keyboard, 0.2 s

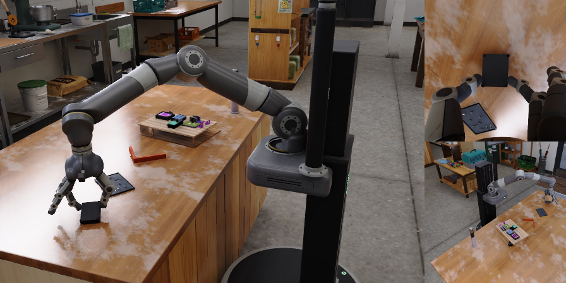R -397 705 1169, 0 100 0, -99 0 -14, 52, tips 0 -40 176, 30 111 168, 0 36 178, -30 110 168. Base. Camera 751, -1 39 92, 100 2 0

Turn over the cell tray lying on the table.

> d2 r10 s12 x15
